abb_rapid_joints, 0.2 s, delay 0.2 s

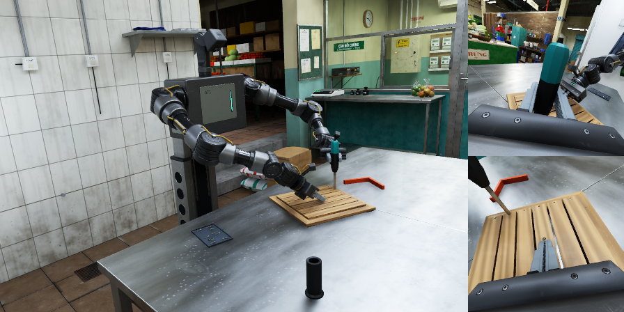R joints 66 12 -97 69 -21 -4 -109, 632 71 40, 33 70 -63, 91 -42 0, 2. L joints 52 54 -91 91 23 22 -114, 606 219 164, 57 -82 0, -82 -57 0, 32. Torso joints 731. Base. Camera 1370 -1082 588, -71 66 -25, 69 72 -7
T_ROB_R: MoveAbsJ [66.4,12.2,-97.0,69.2,-20.6,-3.7,-109.4], vmax, fine, tool0;
T_ROB_R: g_MoveTo 1.9;
T_ROB_L: MoveAbsJ [52.2,54.0,-91.0,91.4,23.2,22.1,-113.6], vmax, fine, tool0;
T_ROB_L: g_MoveTo 32.1;
Set_torso [731.3];
Set_base [0.0,0.0,0.0];

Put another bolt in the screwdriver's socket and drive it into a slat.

T_ROB_R: MoveAbsJ [67.0,12.5,-96.9,70.0,-21.5,-4.1,-108.9], vmax, fine, tool0;
T_ROB_R: g_MoveTo 3.3;
T_ROB_L: MoveAbsJ [54.7,56.1,-90.6,95.4,20.6,19.4,-113.0], vmax, fine, tool0;
T_ROB_L: g_MoveTo 0.4;
